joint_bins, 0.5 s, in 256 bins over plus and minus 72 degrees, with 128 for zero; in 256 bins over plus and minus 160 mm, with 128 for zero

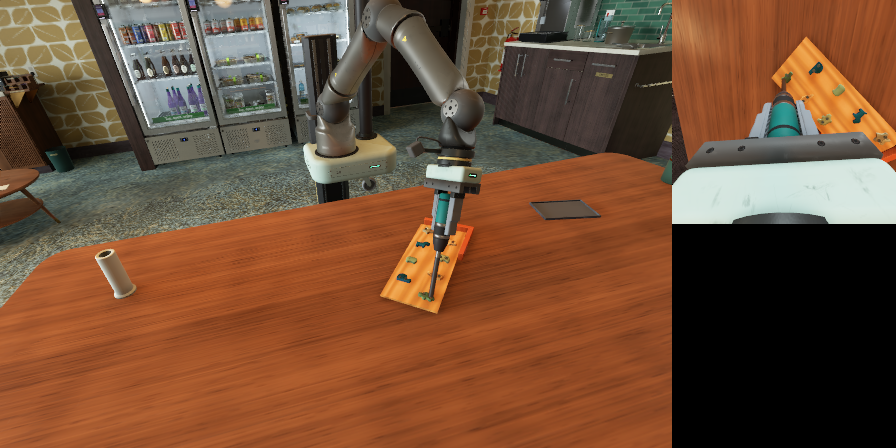R joints -18 44 -10 79 -15 44 -75, 711 69 150, 31 -24 -92, -95 -15 -28, 33. Torso joints 472. Base. Camera 1218 -241 522, -84 15 -53, 22 97 -8

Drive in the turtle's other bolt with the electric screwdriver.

128 128 123 123 140 136 156 53 128 128 128 128
